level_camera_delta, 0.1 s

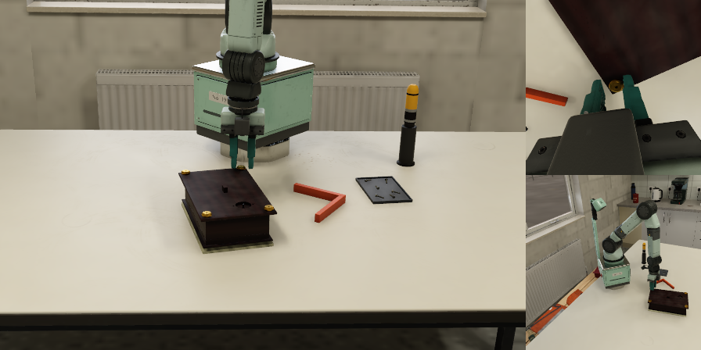R -34 611 1587, 0 100 0, -100 0 3, 27. Camera 710, 1 38 93, 100 -2 0

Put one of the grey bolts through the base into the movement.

R529493506503498500492
